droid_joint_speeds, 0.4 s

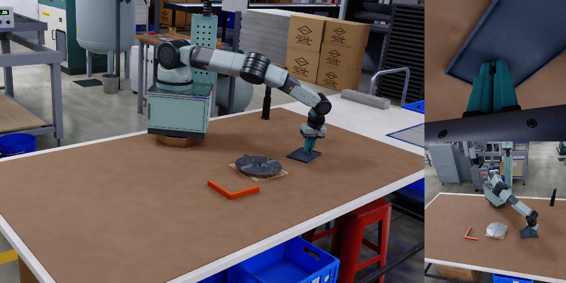R joints -60 87 55 61 -54 61 -90, 22 568 21, -21 -7 -97, 30 -96 0, 6. Camera 1976 261 739, -94 -5 -35, -8 99 7

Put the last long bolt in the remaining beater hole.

[0.00, 0.01, -0.01, 0.00, 0.00, -0.01, 0.00, 1.00]
